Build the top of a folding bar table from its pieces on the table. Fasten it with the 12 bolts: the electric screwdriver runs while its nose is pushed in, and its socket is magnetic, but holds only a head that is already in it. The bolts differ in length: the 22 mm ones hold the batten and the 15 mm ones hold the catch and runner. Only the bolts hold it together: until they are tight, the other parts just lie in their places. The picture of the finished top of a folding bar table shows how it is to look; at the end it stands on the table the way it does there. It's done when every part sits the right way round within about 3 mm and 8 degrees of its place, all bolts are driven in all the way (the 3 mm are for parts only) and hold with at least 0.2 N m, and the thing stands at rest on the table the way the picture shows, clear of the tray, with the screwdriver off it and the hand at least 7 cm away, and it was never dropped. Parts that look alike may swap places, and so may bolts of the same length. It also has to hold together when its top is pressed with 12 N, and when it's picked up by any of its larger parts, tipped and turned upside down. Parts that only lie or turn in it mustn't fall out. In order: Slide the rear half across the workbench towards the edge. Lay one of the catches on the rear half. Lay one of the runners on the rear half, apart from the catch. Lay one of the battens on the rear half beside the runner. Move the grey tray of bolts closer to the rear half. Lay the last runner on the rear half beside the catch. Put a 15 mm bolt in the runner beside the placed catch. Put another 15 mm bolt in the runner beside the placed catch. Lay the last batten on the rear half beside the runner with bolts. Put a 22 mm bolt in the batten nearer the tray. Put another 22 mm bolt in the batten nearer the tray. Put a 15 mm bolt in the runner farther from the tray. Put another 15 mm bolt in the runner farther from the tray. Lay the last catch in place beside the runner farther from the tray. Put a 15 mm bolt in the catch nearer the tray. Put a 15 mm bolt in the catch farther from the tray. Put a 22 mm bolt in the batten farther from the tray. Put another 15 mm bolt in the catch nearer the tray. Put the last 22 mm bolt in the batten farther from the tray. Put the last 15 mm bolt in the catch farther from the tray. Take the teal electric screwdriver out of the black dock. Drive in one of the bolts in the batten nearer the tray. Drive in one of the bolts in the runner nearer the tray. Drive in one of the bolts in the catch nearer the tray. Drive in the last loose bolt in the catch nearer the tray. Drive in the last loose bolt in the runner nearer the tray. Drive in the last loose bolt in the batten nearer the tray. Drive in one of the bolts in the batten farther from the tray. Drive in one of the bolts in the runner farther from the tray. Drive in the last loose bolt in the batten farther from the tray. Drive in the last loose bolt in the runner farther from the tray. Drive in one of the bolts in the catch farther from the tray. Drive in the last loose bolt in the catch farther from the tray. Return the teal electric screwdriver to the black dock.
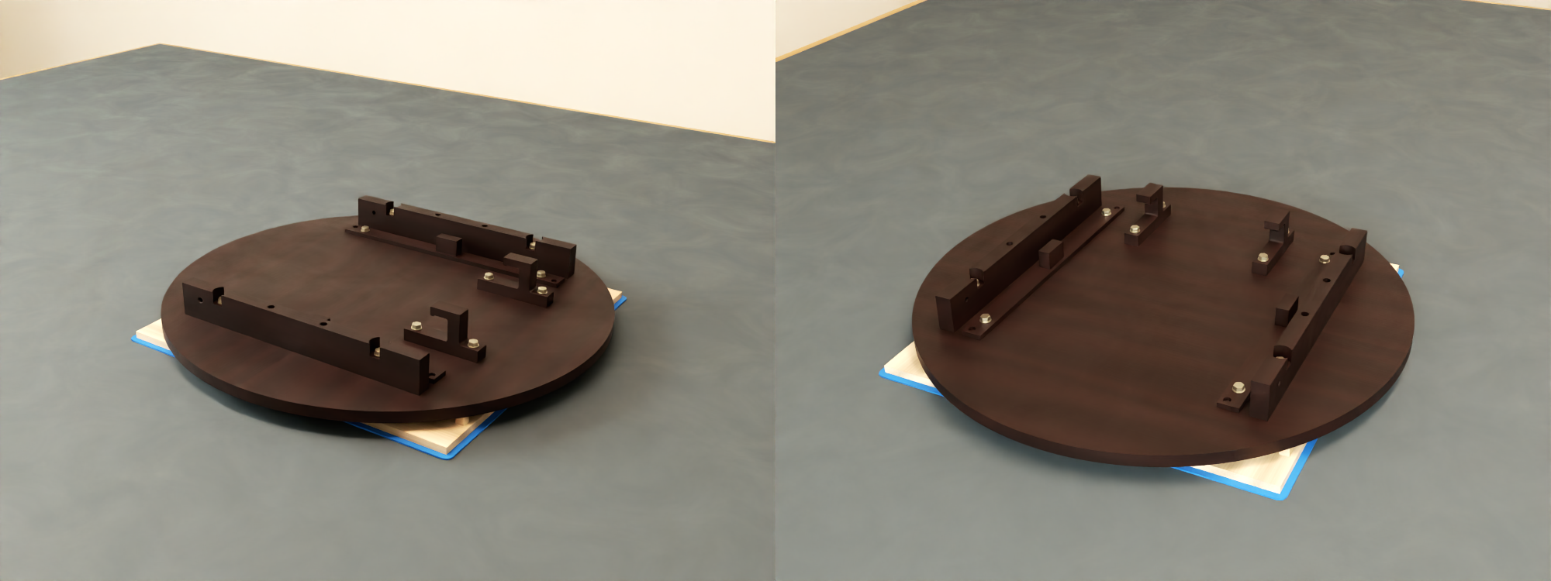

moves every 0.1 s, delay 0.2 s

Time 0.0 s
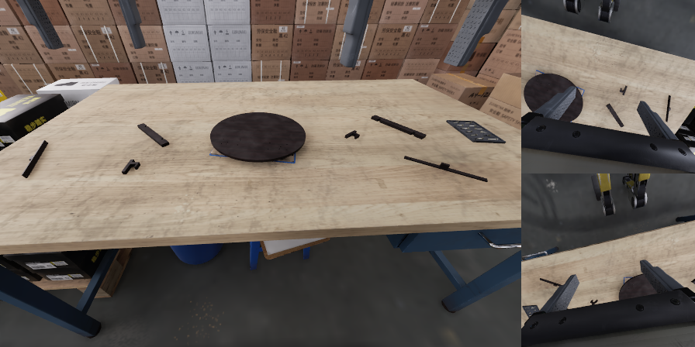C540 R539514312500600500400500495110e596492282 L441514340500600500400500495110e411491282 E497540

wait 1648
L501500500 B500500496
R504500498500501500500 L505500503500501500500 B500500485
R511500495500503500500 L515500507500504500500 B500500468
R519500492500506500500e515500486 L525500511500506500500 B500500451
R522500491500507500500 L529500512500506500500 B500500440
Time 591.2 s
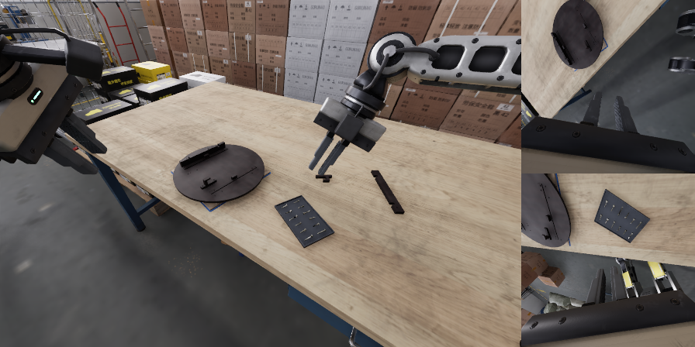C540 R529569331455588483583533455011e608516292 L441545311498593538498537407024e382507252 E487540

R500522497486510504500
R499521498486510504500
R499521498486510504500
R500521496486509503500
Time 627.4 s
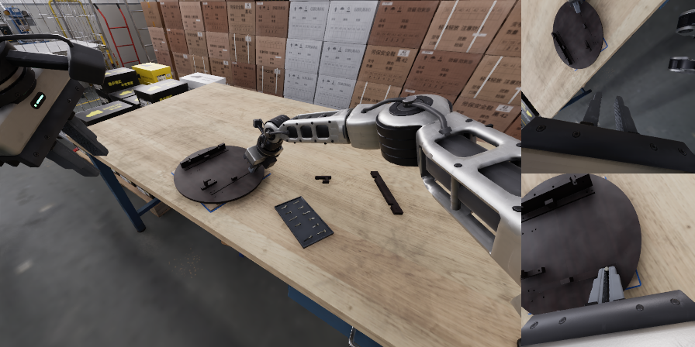C540 R494610388467588534578505563006e556536319 L441545311498593538498538407024e382507252 E487540

R501512501
R501513500
R501514500
R501515500
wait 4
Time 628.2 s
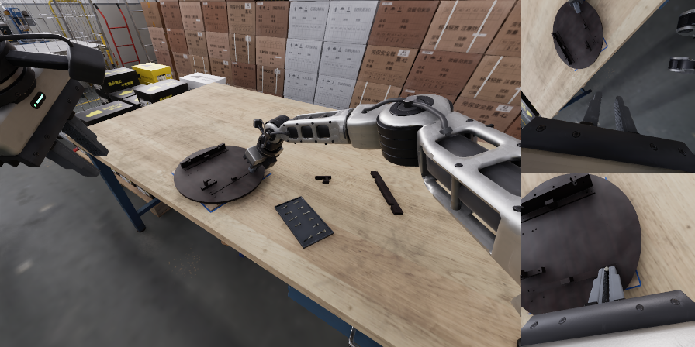C540 R494610388467588535578504563006e557536319 L441545311498593538498538407024e382507252 E487540

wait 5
R501514500
R501512500
R501510500
hold
hold
R502512500
R502513500
R502515500
R502516500
hold
hold
hold
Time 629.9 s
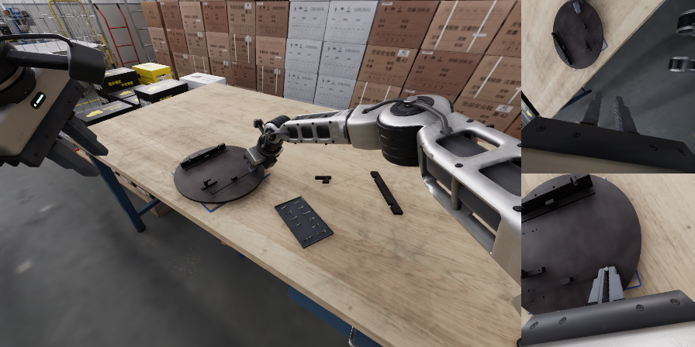C540 R494610388467588535577504563006e557537319 L441545311498593538498538407024e382507252 E487540

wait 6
R502514500
R502512500
R502510499499500499500
R502509499
R502508499
hold
hold
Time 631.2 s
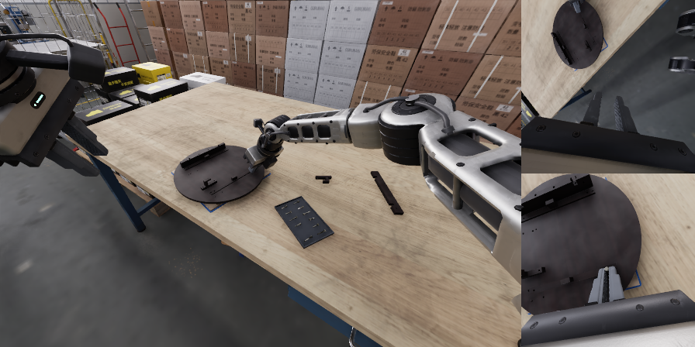C540 R495610388467588535577504563006e557536318 L441545311498593538498538407024e382507252 E487540

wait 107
R502509500
R502510500
R502511500
R502513500
R502514500
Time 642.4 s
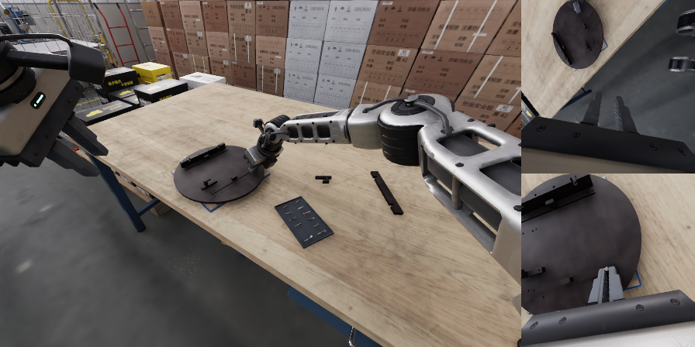C540 R494611388467587535577504563006e557536319 L441545311498593538498538407024e382507252 E487540

R502515500
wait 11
R502513500
R503510500
hold
hold
R503510501
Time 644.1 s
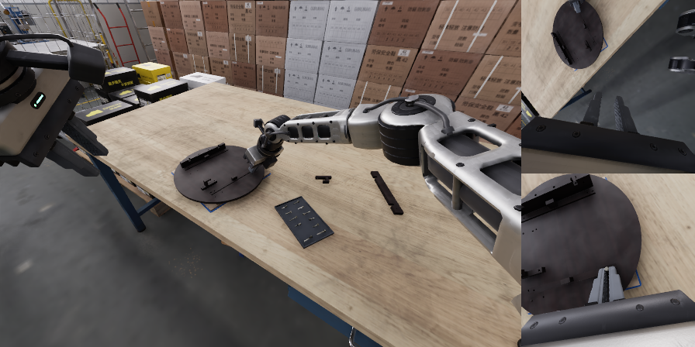C540 R495610388467588535577504563006e557536318 L441545311498593538498538407024e382507252 E487540

R503511501
R503512501
R503513500
R503514500
hold
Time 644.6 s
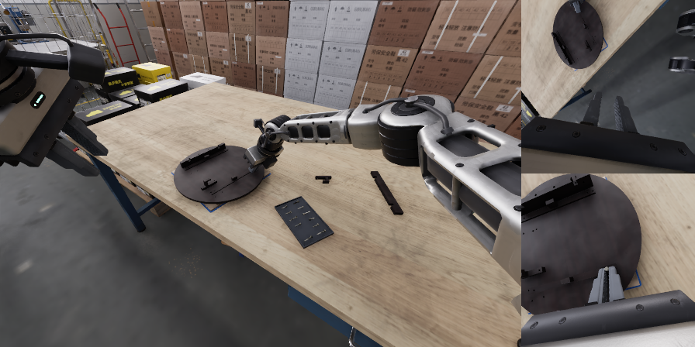C540 R495610388466588535577505563006e557537319 L441545311498593538498538407024e382507252 E487540

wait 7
R503513500
R503511500
R504509500
R504509501
hold
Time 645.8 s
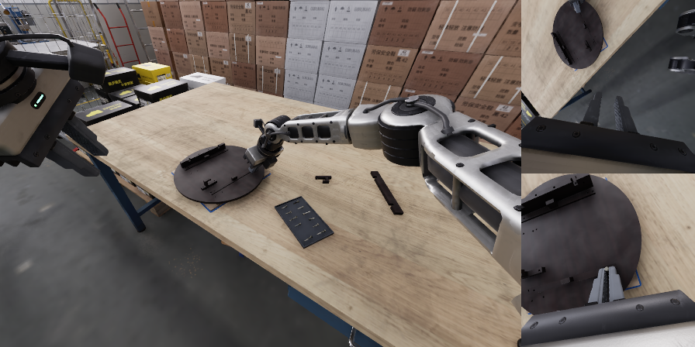C540 R495610388466587535577504563006e557536318 L441545311498593538498538407024e382507252 E487540

R504510501
R505511501
R505513501
R505514501
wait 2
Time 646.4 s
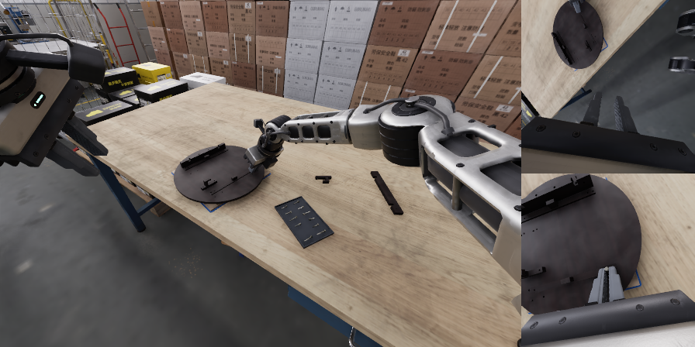C540 R495610388466587535577505563006e557537319 L441545311498593538498538407024e382507252 E487540

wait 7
R505513501
R504511501
R504509501
hold
R505509502
R505510502
R504512502
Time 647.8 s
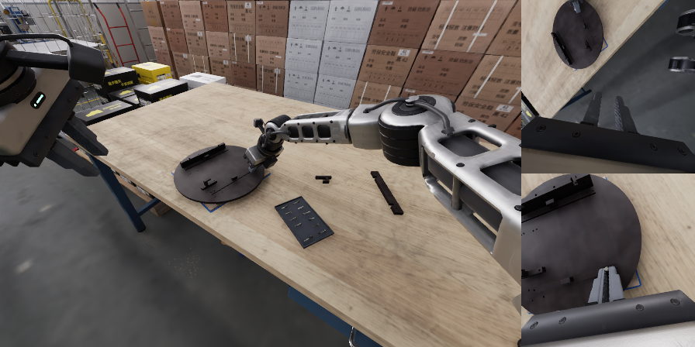C540 R495610388466588534577505563006e557537318 L441545311498593538498538407024e382507252 E487540

R504513501
R505514501
hold
hold
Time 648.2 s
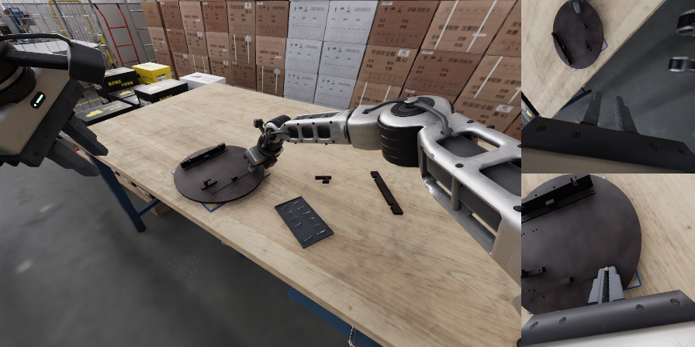C540 R495610388466587535577505563006e557537319 L441545311498593538498538407024e382507252 E487540

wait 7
R505513501
R505511502
R505510502
hold
hold
R506511502
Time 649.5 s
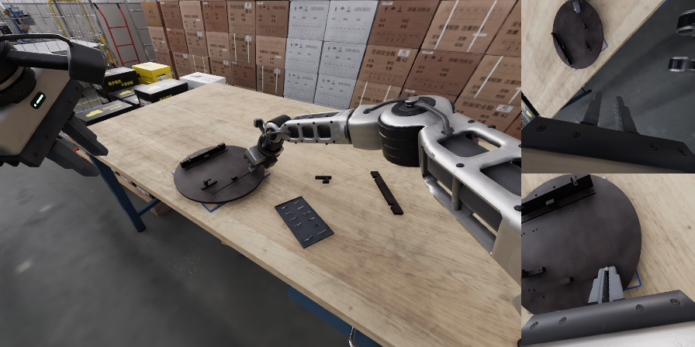C540 R495610388466587534577505563006e557537318 L441545311498593538498538407024e382507252 E487540

R506512502
R505514502
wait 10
R505513502
R505511502
R506510502
R506508501
hold
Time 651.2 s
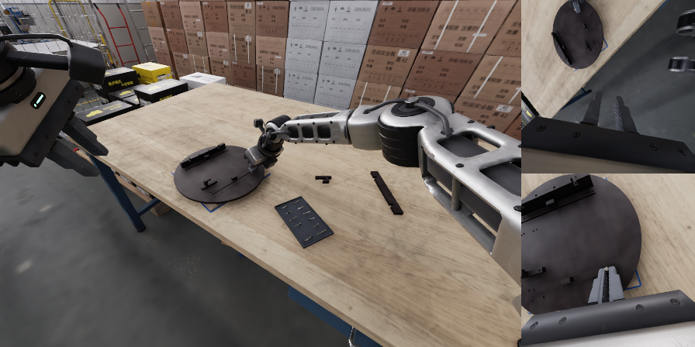C540 R495610388466588534577505563006e557537318 L441545311498593538498538407024e382507252 E487540

hold
hold
hold
hold
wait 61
